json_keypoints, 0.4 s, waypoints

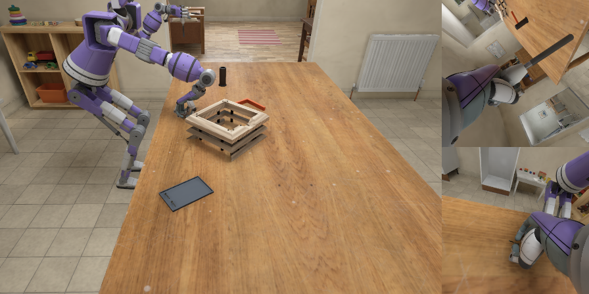R 474 -502 -4, -4 -26 -96, -94 33 -5, 3, tips 17 34 106, 18 60 107, 6 44 74, -10 40 66. L 467 448 297, 96 28 -6, -28 96 3, 0, tips 35 -64 103, 20 -37 68, 5 -37 68, -9 -33 63. Base. Camera 605 -1697 638, 3 83 -56, 100 -3 1
{"right": {"points": [478.7, -470.1, 111.3, 485.2, -505.4, -3.8, 463.5, -497.8, -5.0], "thumb": [17.2, 33.7, 106.0], "index": [18.2, 59.8, 107.0], "middle": [6.3, 43.6, 74.0], "ring": [-9.9, 40.4, 65.7]}, "left": {"points": [352.5, 414.6, 304.6, 464.7, 457.8, 297.6, 470.2, 438.6, 297.0], "thumb": [35.3, -64.1, 102.7], "index": [19.7, -37.5, 68.1], "middle": [5.5, -36.5, 67.7], "ring": [-9.2, -33.1, 62.8]}, "base": [0.0, 0.0, 0.000]}

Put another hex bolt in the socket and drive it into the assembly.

{"right": {"points": [479.1, -469.8, 109.5, 484.5, -504.6, -5.7, 465.6, -498.1, -6.8], "thumb": [17.2, 38.7, 106.0], "index": [18.2, 54.5, 107.5], "middle": [6.2, 43.8, 73.8], "ring": [-9.9, 39.8, 65.7]}, "left": {"points": [352.7, 414.4, 305.6, 464.9, 457.5, 298.0, 470.4, 438.3, 297.3], "thumb": [33.9, -65.5, 102.0], "index": [20.7, -44.5, 58.2], "middle": [5.5, -45.5, 57.7], "ring": [-10.0, -43.3, 51.1]}, "base": [0.0, 0.1, 0.000]}
